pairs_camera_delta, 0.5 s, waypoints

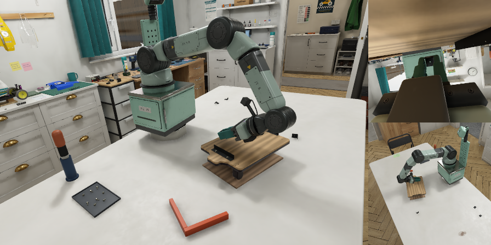R 150 43 839, -62 24 74, -66 36 -66, 19. Camera 517, -8 -91 -41

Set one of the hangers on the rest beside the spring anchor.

position x=+5 y=+7 z=+7 rotation rx=+1.6 ry=+0.2 rz=+1.7 grip=-19
